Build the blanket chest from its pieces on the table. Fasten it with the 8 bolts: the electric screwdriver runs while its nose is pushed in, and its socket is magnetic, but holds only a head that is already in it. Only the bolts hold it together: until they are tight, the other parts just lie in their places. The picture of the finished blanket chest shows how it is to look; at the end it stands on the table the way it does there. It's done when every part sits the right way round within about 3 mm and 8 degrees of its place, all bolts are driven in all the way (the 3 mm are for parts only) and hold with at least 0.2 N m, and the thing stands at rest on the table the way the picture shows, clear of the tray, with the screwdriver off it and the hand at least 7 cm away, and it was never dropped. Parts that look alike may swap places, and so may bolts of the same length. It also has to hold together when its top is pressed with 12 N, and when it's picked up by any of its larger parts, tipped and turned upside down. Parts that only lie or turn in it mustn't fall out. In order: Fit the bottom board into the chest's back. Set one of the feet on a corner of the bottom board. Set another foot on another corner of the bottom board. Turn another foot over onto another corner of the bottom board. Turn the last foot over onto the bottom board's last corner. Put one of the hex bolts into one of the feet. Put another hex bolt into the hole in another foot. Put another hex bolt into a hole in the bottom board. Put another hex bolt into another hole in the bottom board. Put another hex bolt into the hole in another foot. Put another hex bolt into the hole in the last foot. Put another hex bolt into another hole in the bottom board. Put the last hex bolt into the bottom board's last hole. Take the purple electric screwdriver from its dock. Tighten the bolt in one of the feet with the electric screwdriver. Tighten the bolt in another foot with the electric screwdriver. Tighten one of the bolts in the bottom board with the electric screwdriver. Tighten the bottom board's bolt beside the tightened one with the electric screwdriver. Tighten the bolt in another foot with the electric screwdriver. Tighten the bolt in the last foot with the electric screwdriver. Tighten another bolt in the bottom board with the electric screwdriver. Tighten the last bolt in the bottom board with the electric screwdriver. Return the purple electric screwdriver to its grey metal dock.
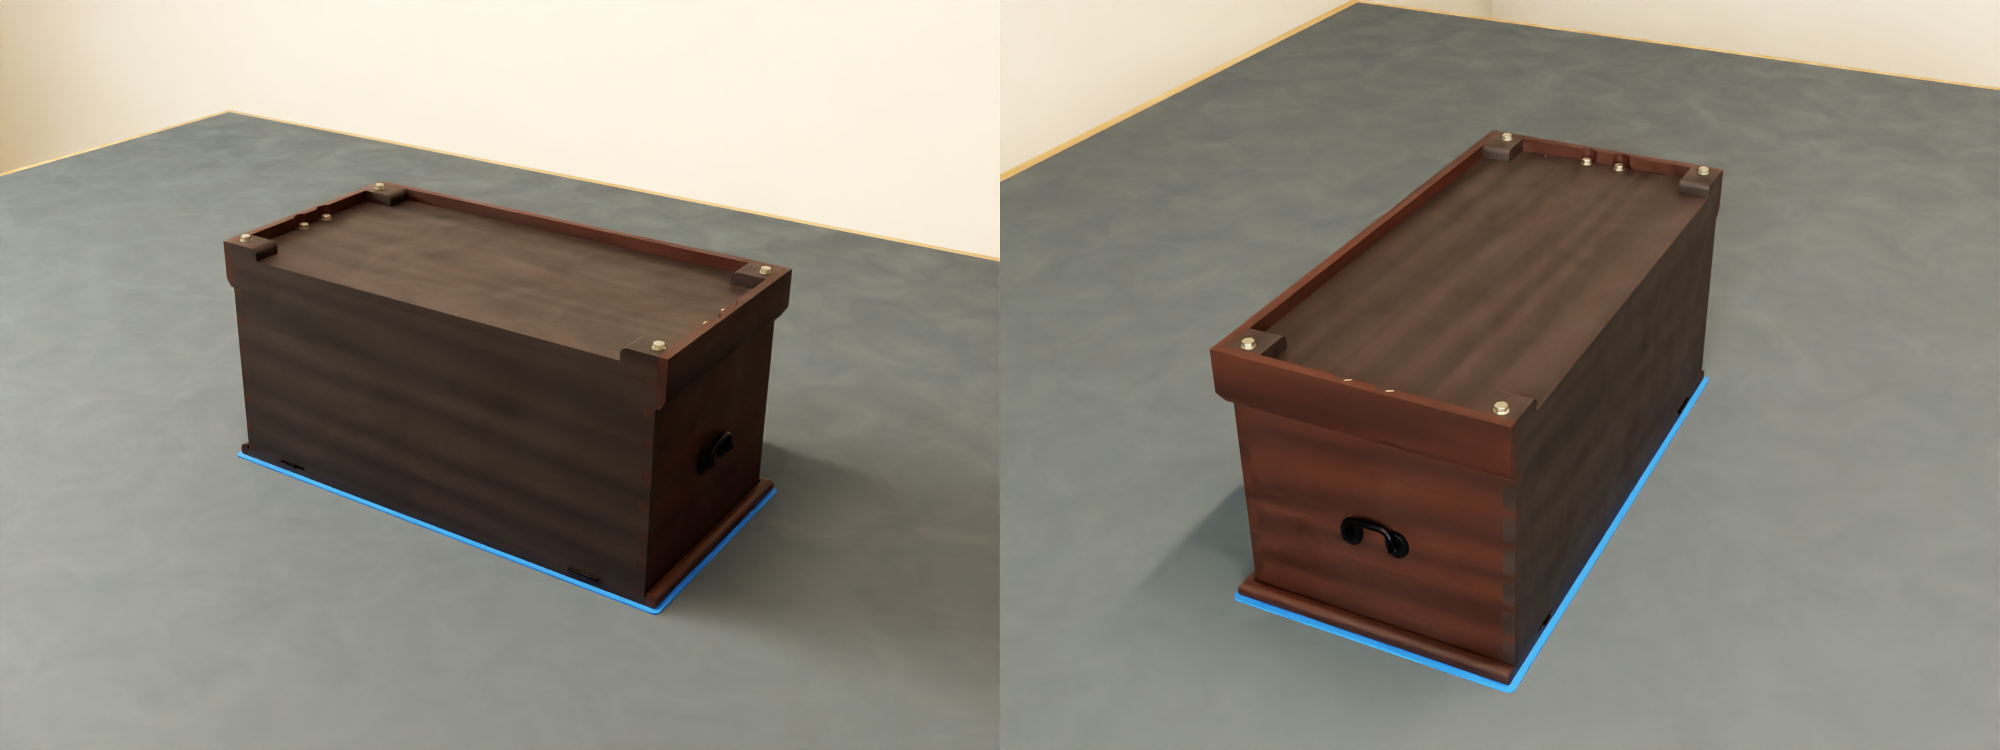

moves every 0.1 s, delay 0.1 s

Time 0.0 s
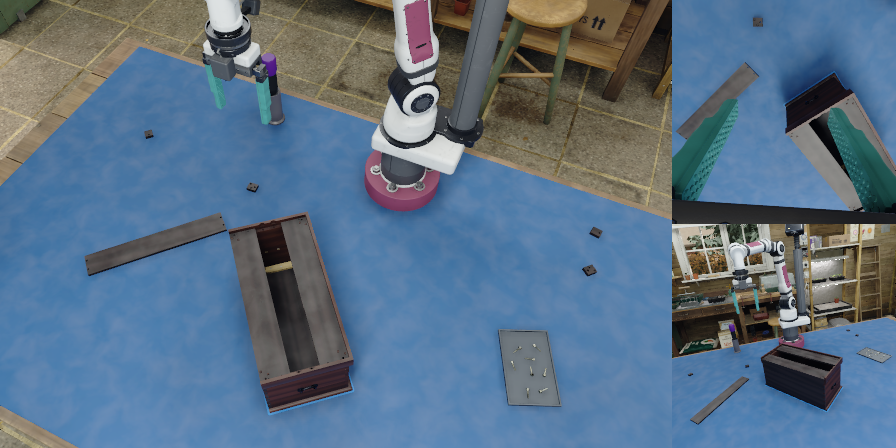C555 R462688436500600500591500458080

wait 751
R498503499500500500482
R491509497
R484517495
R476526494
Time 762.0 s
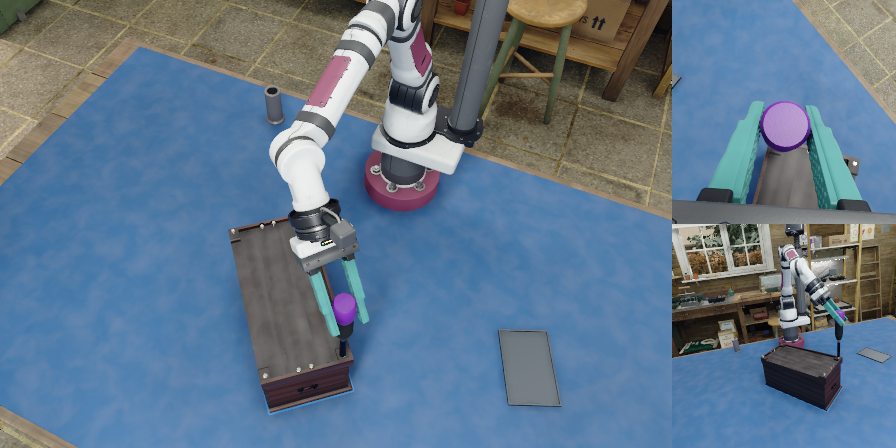C555 R508695338527577443410500457035

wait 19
R500503500
hold
R500504500
hold
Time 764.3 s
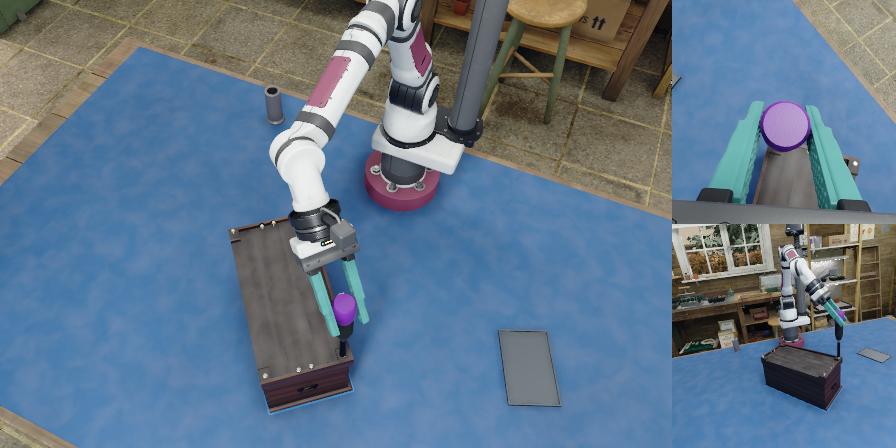C555 R508695338527577443410500457035

hold
R500504499
hold
R500503500
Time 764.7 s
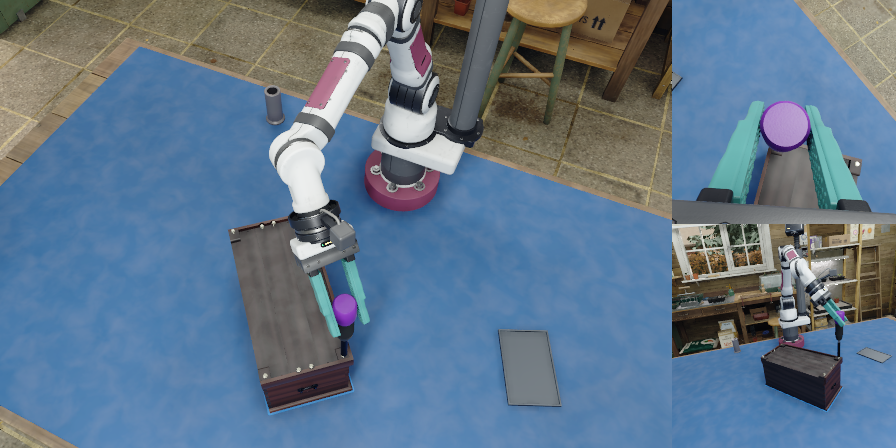C555 R508695338528577443410500457035

hold
hold
hold
hold
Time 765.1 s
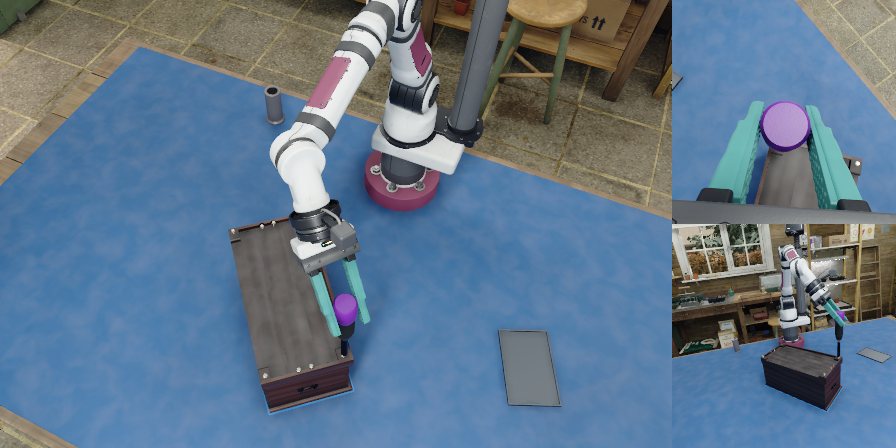C555 R508695338528577443410501457035

hold
hold
hold
hold
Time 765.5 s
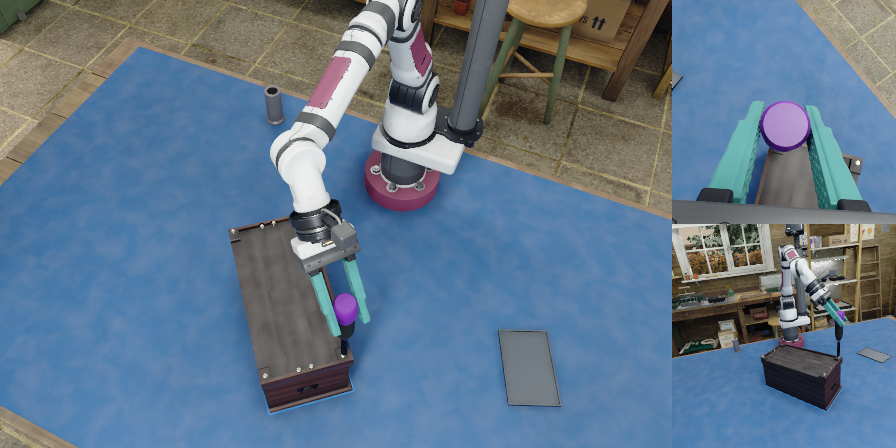C555 R508695338528577443410501457035

hold
hold
hold
hold
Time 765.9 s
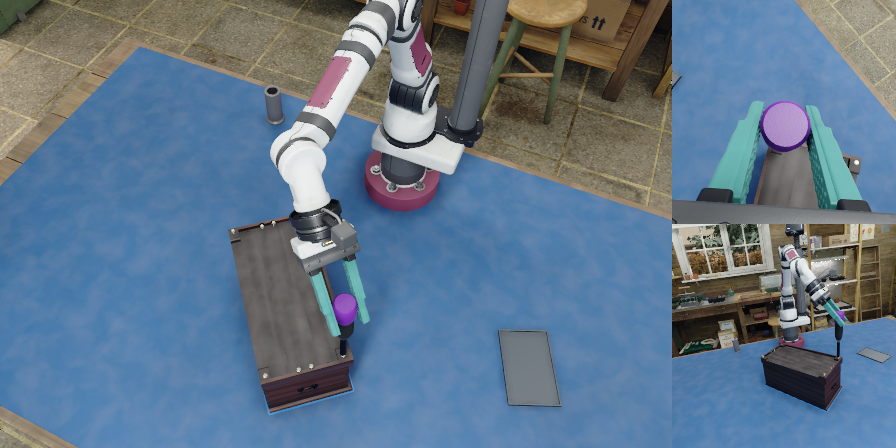C555 R508695338528577443410501457035

hold
R499504500
hold
hold
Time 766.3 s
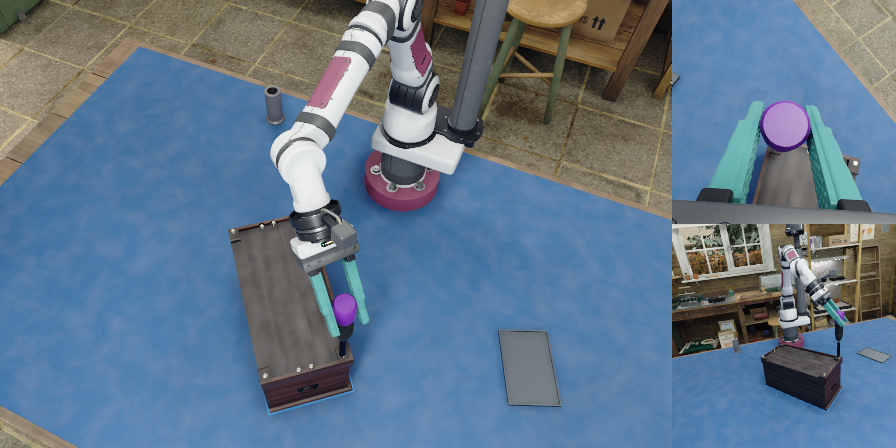C555 R508695338527578444410501457035

hold
hold
hold
hold
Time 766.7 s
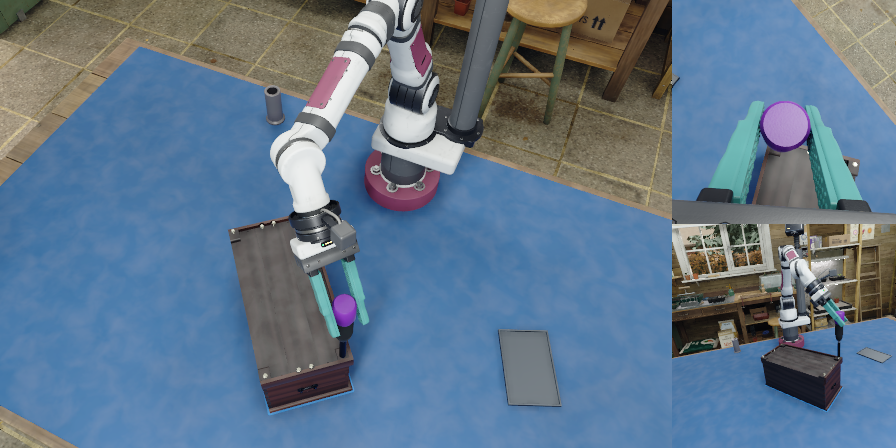C555 R508695338527577443410500457035

hold
hold
hold
hold
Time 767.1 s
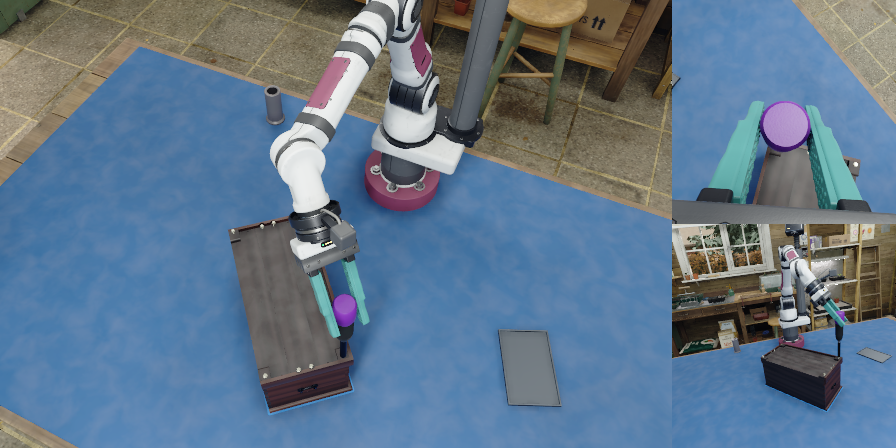C555 R508695338527578443410500457035

hold
hold
hold
hold
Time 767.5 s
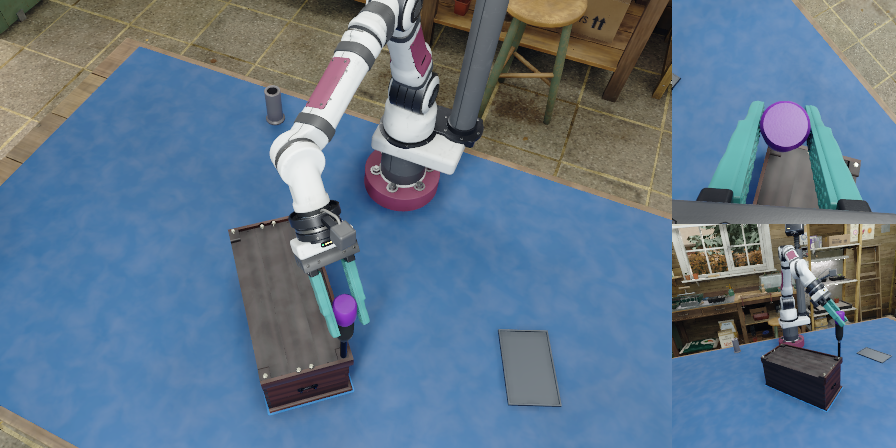C555 R508695338527577443410500457035

hold
hold
hold
hold
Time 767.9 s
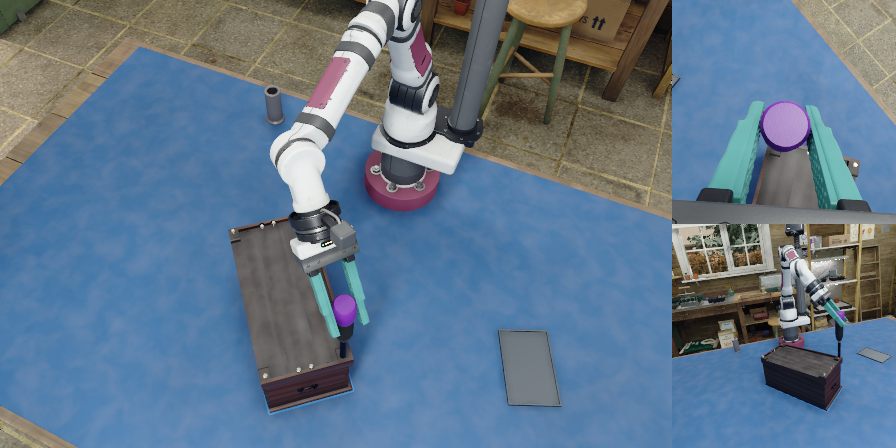C555 R508695338527577443410499457035

hold
hold
hold
hold
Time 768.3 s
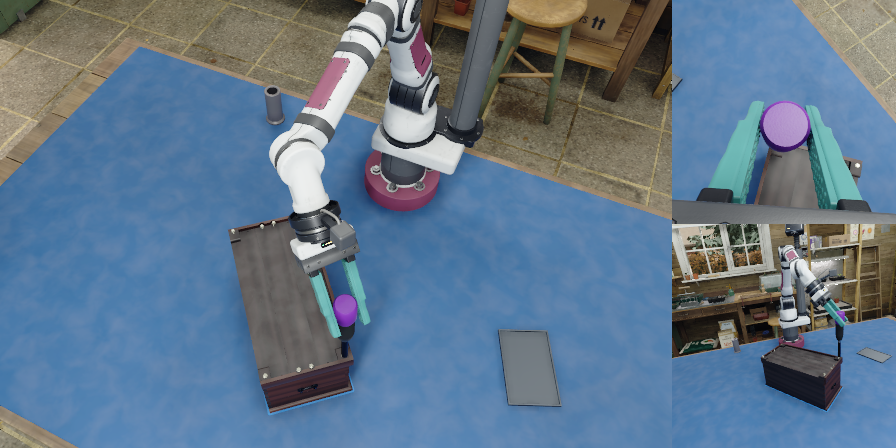C555 R508695338527577442410500457035

hold
hold
hold
hold
